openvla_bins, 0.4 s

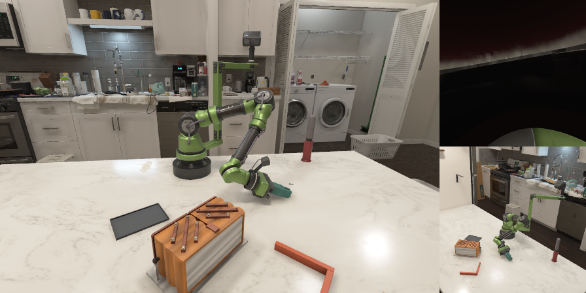R 235 162 751, 92 35 18, -6 -33 94, 6. Camera 417, 0 -94 -33

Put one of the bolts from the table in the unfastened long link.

128 115 122 128 121 129 0
